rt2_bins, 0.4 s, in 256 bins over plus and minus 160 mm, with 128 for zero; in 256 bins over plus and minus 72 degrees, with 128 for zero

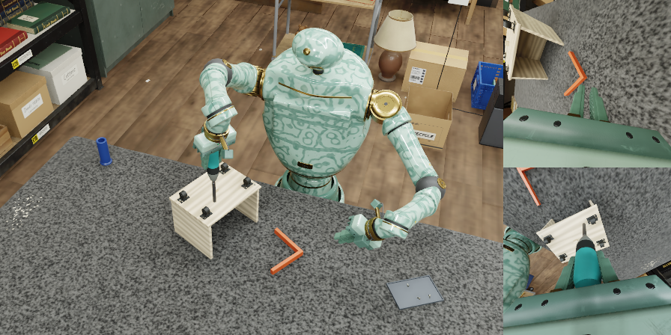R 596 -191 1134, -13 -20 -97, 84 -55 0, 37. L 529 205 883, -13 -70 -70, -8 72 -69, 11. Base. Camera 1602 268 2087, -71 -24 -66, -33 94 2

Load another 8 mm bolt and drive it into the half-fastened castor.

0 135 120 110 128 128 132 255 141 199 109 159 92 64 230 128 128 128
